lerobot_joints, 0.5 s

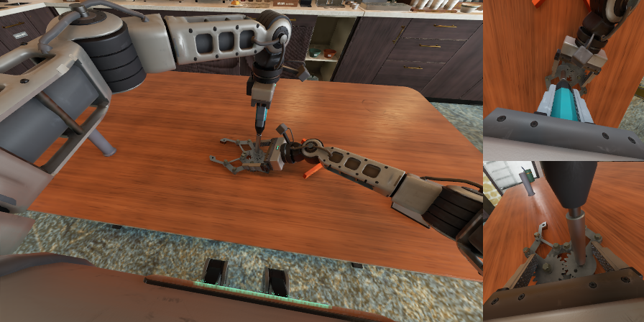R joints 52 31 -79 80 -62 27 -68, 494 26 793, 21 87 -45, 97 -24 0, 103. L joints 95 7 -95 65 -84 88 -39, 515 6 938, 1 0 -100, -99 12 -1, 30. Torso joints 374. Base. Head 8 52. Camera 112 10 1241, 61 8 -79, 14 -99 0
{"right_j1.pos": 52.0, "right_j2.pos": 30.5, "right_j3.pos": -79.1, "right_j4.pos": 80.1, "right_j5.pos": -62.4, "right_j6.pos": 27.3, "right_j7.pos": -67.9, "right_grip.pos": 93, "left_j1.pos": 95.1, "left_j2.pos": 7.2, "left_j3.pos": -95.2, "left_j4.pos": 65.4, "left_j5.pos": -83.7, "left_j6.pos": 87.9, "left_j7.pos": -39.1, "left_grip.pos": 27, "t1.pos": 374.4, "forward.pos": 0.0, "left.pos": 0.0, "turn_left.pos": 0.0, "pan.pos": 7.9, "tilt.pos": 52.0}

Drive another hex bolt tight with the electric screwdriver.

{"right_j1.pos": 52.1, "right_j2.pos": 29.9, "right_j3.pos": -80.8, "right_j4.pos": 78.5, "right_j5.pos": -63.5, "right_j6.pos": 27.5, "right_j7.pos": -67.1, "right_grip.pos": 93, "left_j1.pos": 94.3, "left_j2.pos": 7.0, "left_j3.pos": -95.5, "left_j4.pos": 64.5, "left_j5.pos": -83.8, "left_j6.pos": 87.5, "left_j7.pos": -39.9, "left_grip.pos": 18, "t1.pos": 373.1, "forward.pos": -0.1, "left.pos": 0.0, "turn_left.pos": 0.0, "pan.pos": 7.9, "tilt.pos": 52.0}
